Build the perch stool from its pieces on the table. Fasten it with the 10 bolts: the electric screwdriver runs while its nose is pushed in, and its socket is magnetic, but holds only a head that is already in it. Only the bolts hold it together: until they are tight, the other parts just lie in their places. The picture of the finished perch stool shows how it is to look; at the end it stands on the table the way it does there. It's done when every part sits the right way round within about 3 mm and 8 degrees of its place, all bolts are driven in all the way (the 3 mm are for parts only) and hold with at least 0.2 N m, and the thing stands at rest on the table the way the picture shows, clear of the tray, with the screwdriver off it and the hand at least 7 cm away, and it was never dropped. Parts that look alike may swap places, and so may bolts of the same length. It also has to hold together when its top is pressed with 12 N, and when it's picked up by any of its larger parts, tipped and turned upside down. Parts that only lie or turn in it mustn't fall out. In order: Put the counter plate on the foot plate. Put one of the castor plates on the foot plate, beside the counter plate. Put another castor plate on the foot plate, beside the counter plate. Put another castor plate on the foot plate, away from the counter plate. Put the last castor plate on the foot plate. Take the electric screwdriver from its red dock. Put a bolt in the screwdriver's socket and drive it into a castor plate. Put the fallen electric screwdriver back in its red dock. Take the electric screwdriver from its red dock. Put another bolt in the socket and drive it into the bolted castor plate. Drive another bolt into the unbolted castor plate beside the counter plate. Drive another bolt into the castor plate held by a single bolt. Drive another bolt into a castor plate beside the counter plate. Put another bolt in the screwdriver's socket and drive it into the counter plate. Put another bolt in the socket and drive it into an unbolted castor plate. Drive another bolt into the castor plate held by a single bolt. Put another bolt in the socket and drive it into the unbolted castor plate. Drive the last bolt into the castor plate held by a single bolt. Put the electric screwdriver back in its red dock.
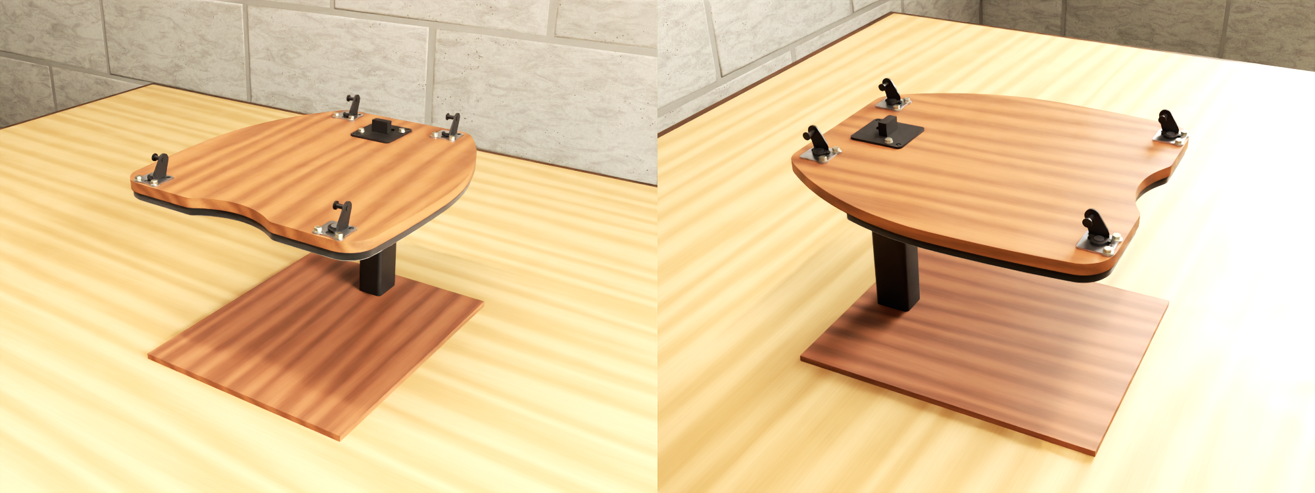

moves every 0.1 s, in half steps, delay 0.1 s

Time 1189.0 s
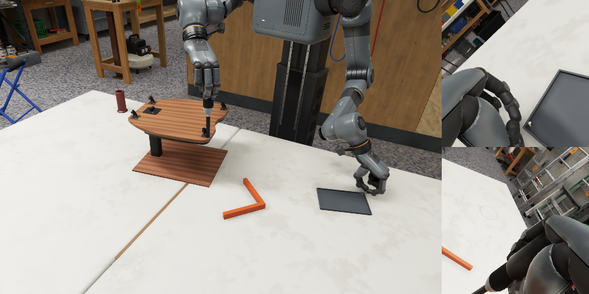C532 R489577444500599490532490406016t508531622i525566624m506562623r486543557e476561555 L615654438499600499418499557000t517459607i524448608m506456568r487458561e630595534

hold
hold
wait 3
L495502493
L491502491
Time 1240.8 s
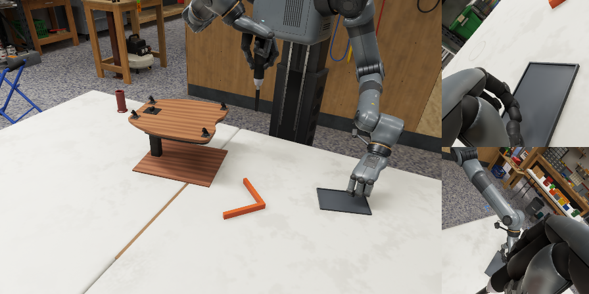C532 R525562464511599497599488492020t511528623i525565624m506564624r486543556e477546545 L602650429500600490568507573000t517460607i524449609m506456567r487458559e640590536

L475482509484524516500
L466484512481528520500e526484505
L460484513481528520500
L452482512481526520500i500504497
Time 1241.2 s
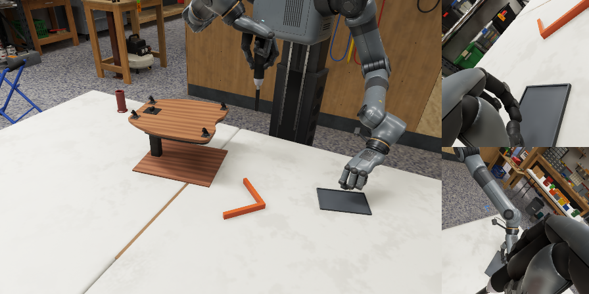C532 R525562464511599497599488492020t511528623i525565624m506564624r486543556e477546545 L594646431484596478579526556000t517460607i524449609m506456567r487458559e646586537

L448484514481526520500
L446484513481528520500
L448484514482528518500
L446480513482528518500
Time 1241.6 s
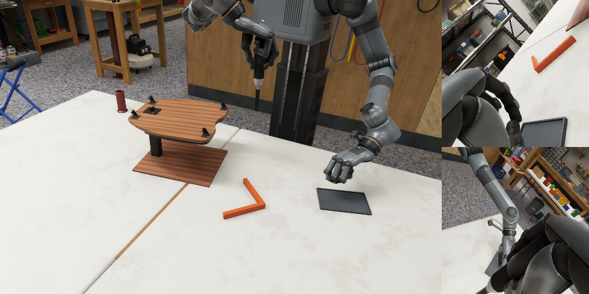C532 R525562464511599497599488492020t511528623i525565624m506564624r486543556e477546545 L582642434466589470583543535000t517460607i524449609m506456567r487458559e648585535

L444478515481528520500
L445476517481528520500
Rt507536485 L449474522481526520500
L453472524481526520500
